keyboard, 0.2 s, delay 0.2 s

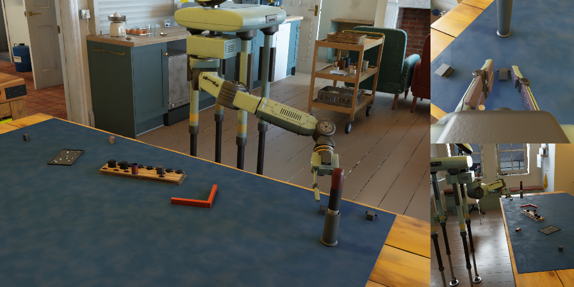R 369 653 1199, -9 61 -78, -99 0 11, 35. Base. Camera 707, 1 37 93, 100 -2 0

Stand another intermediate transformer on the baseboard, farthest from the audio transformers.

> f9 s1
